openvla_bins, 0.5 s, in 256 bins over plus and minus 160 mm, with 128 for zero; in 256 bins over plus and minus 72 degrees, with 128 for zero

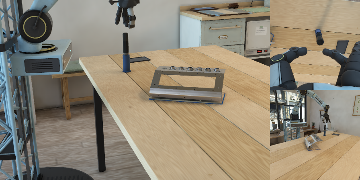R -34 -338 2133, 3 95 29, -30 -27 91, 46, tips 0 -36 158, 30 124 157, 0 34 160, -30 125 157. Camera 579, -3 -95 -31

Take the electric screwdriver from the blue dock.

120 128 138 128 128 128 77 128 128 128 128 128 128 128 128 128 128 128 128
